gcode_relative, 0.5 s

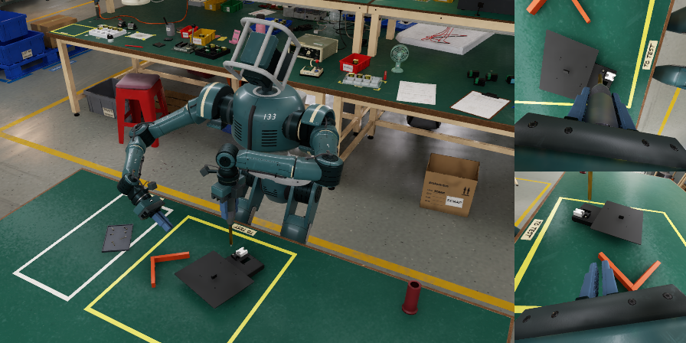R 478 -149 93, 7 83 -55, 94 13 32, 8. L 445 88 221, 0 -1 -100, -98 18 0, 37. Base. Camera 1550 816 1202, -74 -42 -53, -49 87 -1

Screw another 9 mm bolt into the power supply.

T1 G91 G1 X27.3 Y-98.4 Z-22.1 A-32.1 B-5.4 C18.3 S9.1
T2 G91 G1 X-1.9 Y28.7 Z-31.4 A0.0 B0.0 C0.0 S0.0
